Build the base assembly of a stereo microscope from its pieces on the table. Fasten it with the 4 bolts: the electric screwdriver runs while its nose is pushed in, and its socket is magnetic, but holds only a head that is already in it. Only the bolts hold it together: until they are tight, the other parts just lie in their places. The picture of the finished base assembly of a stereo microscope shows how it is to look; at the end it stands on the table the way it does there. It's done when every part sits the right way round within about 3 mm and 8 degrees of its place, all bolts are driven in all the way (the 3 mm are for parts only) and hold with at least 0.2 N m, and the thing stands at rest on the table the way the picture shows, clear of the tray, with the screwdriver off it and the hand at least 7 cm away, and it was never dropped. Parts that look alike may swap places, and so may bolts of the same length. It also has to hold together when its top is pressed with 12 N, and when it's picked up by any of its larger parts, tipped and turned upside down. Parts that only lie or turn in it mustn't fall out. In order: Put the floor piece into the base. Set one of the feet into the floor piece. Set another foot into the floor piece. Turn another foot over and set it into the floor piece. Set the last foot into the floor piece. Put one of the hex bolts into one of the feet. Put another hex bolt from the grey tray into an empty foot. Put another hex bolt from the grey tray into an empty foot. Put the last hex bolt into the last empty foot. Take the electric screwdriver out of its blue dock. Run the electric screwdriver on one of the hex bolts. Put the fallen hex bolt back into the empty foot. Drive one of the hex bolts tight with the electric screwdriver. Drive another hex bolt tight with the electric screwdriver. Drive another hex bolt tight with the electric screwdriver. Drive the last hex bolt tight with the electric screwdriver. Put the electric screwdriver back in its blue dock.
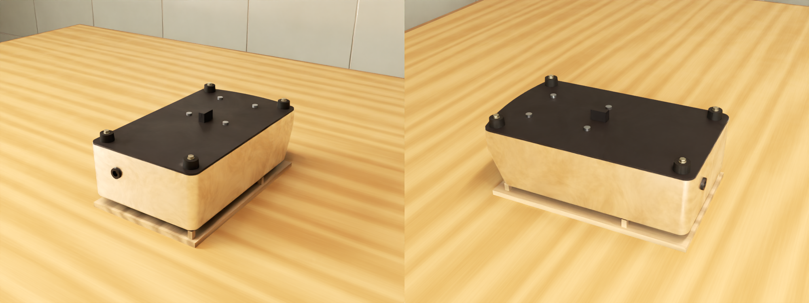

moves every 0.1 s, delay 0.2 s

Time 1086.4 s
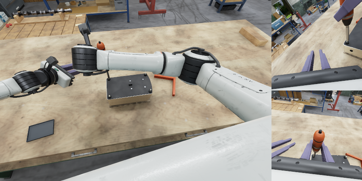C555 R463592364494563578600500508032e542560315 L428612370529551581581532450022e380547253 E484555

hold
hold
hold
hold
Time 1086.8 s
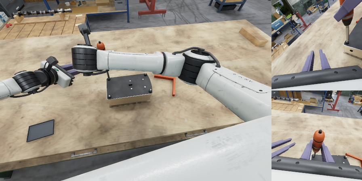C555 R463592364494563578600500508032e542560315 L428612370529551581581532450022e380547253 E484555

hold
hold
hold
hold
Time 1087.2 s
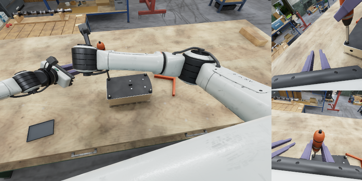C555 R463592364494563578600500508032e542560315 L428612370529551581581532450022e380547253 E484555

hold
hold
hold
hold
